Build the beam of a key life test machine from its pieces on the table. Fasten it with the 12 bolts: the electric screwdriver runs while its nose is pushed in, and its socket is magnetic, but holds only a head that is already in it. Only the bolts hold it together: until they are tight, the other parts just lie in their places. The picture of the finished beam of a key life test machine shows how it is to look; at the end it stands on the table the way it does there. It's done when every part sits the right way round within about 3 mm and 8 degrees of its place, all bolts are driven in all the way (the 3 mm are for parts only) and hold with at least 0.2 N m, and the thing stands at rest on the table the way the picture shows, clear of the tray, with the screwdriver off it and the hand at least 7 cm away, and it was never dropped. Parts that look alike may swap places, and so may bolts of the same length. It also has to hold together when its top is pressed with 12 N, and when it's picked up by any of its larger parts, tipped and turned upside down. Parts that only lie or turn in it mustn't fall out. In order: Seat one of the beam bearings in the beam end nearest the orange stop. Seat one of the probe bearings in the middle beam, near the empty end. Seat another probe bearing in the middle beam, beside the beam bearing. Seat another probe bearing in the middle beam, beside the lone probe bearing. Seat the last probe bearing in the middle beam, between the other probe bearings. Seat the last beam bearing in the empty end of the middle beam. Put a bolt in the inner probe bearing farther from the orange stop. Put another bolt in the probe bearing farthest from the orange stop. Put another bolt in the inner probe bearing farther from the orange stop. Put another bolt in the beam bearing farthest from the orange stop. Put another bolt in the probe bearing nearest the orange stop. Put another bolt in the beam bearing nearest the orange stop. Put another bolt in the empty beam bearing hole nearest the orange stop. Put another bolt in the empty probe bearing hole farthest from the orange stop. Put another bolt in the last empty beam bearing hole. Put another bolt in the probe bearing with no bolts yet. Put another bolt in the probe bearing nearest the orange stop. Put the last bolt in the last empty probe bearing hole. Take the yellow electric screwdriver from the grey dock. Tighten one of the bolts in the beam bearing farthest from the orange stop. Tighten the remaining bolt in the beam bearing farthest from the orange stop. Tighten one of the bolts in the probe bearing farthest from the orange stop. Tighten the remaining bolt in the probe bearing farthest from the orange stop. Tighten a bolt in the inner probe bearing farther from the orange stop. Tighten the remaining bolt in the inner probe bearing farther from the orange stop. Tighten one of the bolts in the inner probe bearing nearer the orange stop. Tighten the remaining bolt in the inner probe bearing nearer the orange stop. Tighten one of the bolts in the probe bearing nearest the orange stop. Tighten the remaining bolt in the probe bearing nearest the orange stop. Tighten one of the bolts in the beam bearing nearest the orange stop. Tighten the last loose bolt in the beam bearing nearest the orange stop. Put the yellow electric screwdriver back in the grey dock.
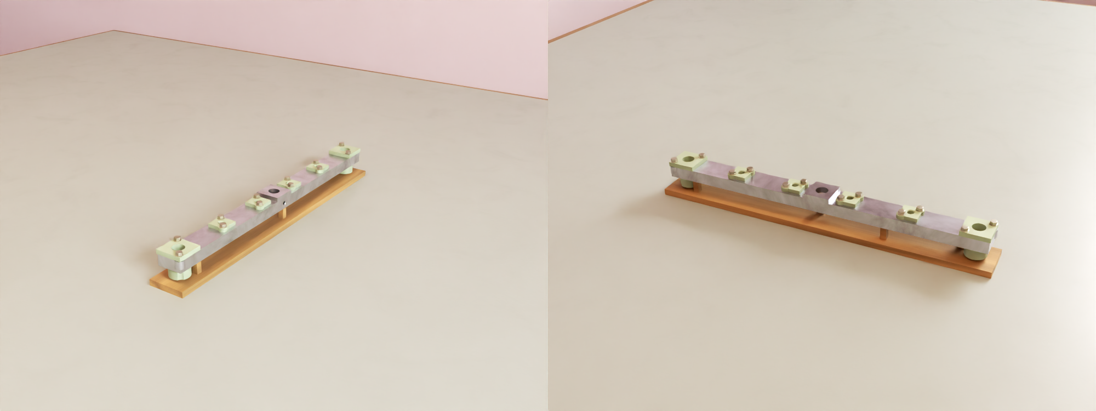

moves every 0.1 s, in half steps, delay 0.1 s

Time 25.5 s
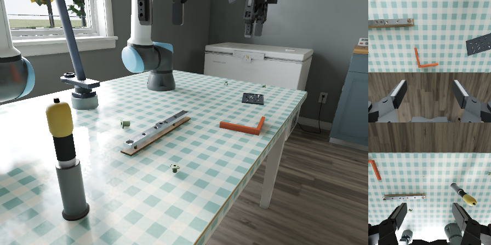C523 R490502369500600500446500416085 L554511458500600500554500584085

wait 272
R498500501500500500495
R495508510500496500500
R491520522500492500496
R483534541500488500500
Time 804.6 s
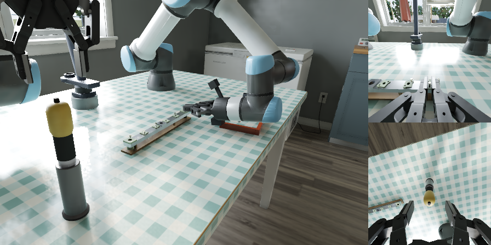C523 R456518337500600501426500433063 L504571456416518551551499586006

hold
hold
hold
hold
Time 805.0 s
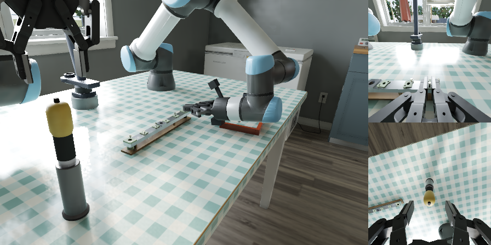C523 R456518337500600501426500433063 L504571456416518551551499586006

hold
hold
hold
hold
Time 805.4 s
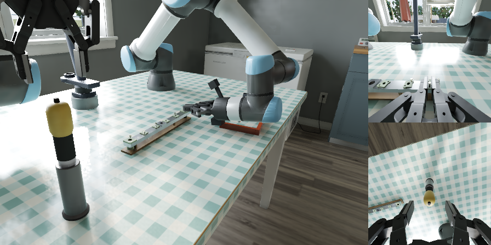C523 R456518337500600501426500433063 L504571456416518551551499586006

hold
hold
hold
hold
hold
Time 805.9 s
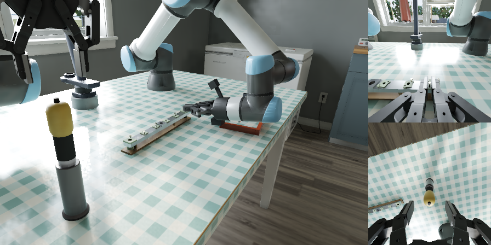C523 R456518337500600501426500433063 L504571456416518551551499586006

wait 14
L499502498
L497504499502500503500
hold
hold
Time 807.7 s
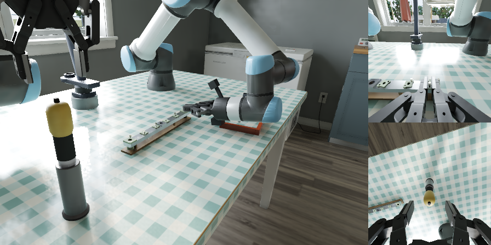C523 R456518337500600501426500433063 L504571456416518551551498586006

L500502500499500503500
hold
L500500500
hold
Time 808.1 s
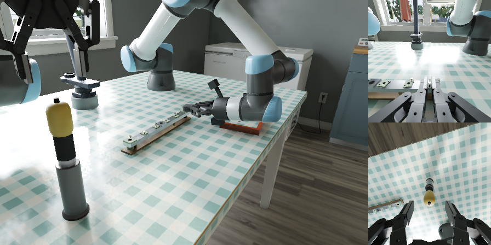C523 R456518337500600501426500433063 L504571456416519550551499586006

hold
hold
hold
hold
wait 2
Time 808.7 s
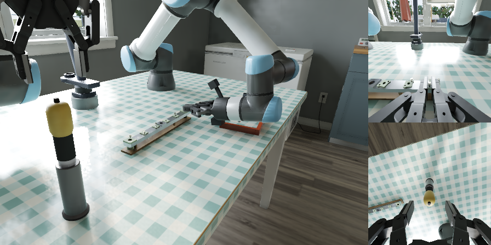C523 R456518337500600501426500433063 L504571456416519550551499586006

hold
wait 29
L497502499502502503500
L497504499
L497506499
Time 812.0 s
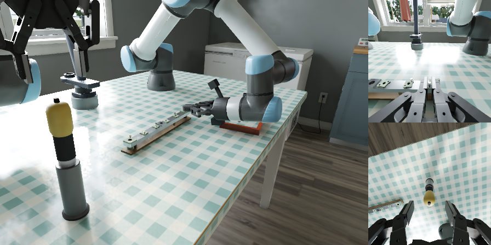C523 R456518337500600501426500433063 L504571456416518551551499586006

L500502500
hold
hold
hold
hold
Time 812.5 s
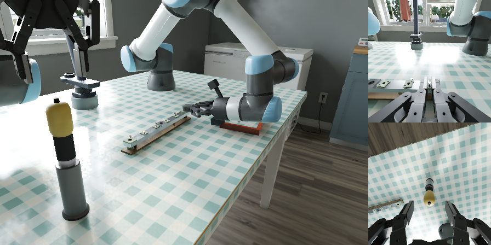C523 R456518337500600501426500433063 L504571456416519551552498586006

hold
hold
hold
hold
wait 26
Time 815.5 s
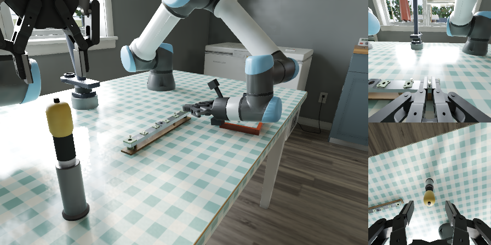C523 R456518337500600501426500433063 L504571456416519551552498586006

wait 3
L502504499
L501506497
hold
L501506497501500506500
hold
L500500500500500500500
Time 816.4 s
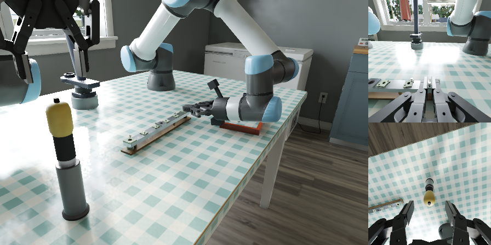C523 R456518337500600501426500433063 L504572456416519551551498586006

hold
hold
hold
hold
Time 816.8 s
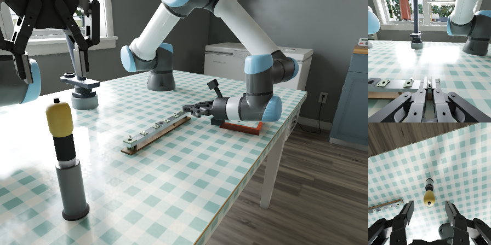C523 R456518337500600501426500433063 L504572456416519551551498586006

hold
hold
hold
hold
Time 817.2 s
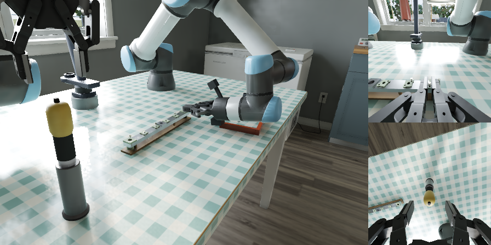C523 R456518337500600501426500433063 L504572456416519551551498586006

hold
hold
hold
hold
hold
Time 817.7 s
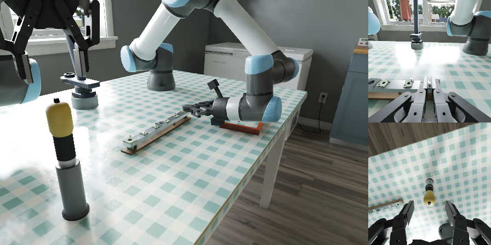C523 R456518337500600501426500433063 L504572456416519551551498586006

hold
hold
hold
hold
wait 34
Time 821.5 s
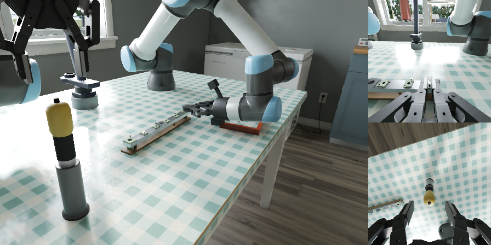C523 R456518337500600501426500433063 L504572456416519551551498586006

hold
hold
hold
hold
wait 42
